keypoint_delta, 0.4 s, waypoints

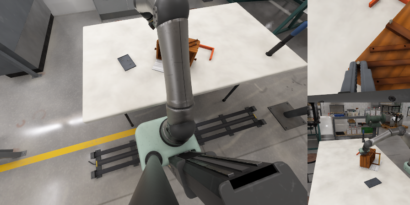R 69 440 731, 59 76 27, 41 0 -91, 6. Base. Camera 616, 0 91 40, 100 0 0

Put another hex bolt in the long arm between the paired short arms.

R500502500502499495498499505 B500500500
